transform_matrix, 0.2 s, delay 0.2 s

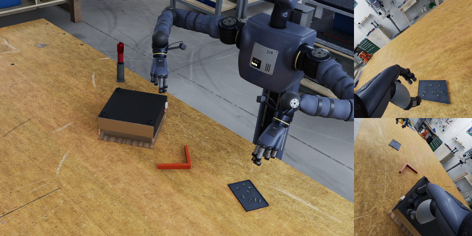R 449 -292 159, 0 0 -100, 70 71 0, 15, tips 15 32 124, 24 61 125, 6 62 125, -10 43 56, -22 42 51. L 563 303 177, -3 -5 -100, -100 -8 3, 40, tips 15 -19 125, 24 -74 126, 6 -74 125, -10 -40 66, -21 -39 59. Base. Camera 1741 876 1152, -64 -53 -55, -67 74 6
right matrix: -0.714 0.700 -0.002 0.449 0.700 0.714 -0.004 -0.292 -0.002 -0.005 -1.000 0.159; gripper: 0.015; thumb: 0.015 0.032 0.124; index: 0.024 0.061 0.125; middle: 0.006 0.062 0.125; ring: -0.010 0.043 0.056; little: -0.022 0.042 0.051
left matrix: 0.084 -0.996 -0.028 0.563 -0.995 -0.082 -0.051 0.303 0.049 0.032 -0.998 0.177; gripper: 0.040; thumb: 0.015 -0.019 0.125; index: 0.024 -0.074 0.126; middle: 0.006 -0.074 0.125; ring: -0.010 -0.040 0.066; little: -0.021 -0.039 0.059
base: 0.000 0.000 0.000

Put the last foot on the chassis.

right matrix: -0.714 0.700 -0.002 0.448 0.700 0.714 -0.005 -0.292 -0.002 -0.005 -1.000 0.159; gripper: 0.000; thumb: 0.015 0.040 0.122; index: 0.023 0.058 0.124; middle: 0.007 0.059 0.124; ring: -0.010 0.044 0.056; little: -0.021 0.042 0.050
left matrix: 0.083 -0.997 -0.007 0.562 -0.997 -0.083 -0.002 0.312 0.002 0.007 -1.000 0.177; gripper: 0.041; thumb: 0.015 -0.018 0.125
